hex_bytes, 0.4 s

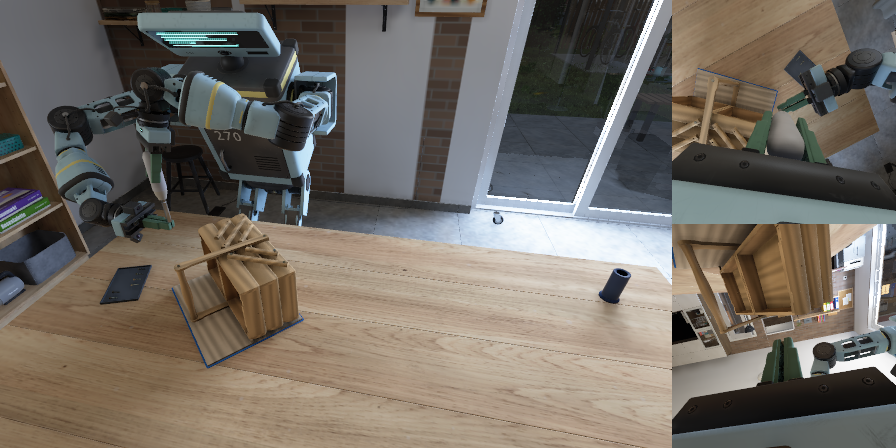R -447 521 807, 97 4 -22, 22 0 98, 3. L -443 375 801, -20 97 -15, -61 0 79, 33. Base. Camera 1468, 0 54 84, 100 0 0

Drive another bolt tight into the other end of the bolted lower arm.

800800800800800800F5E8007FE809800800800FF9800800800
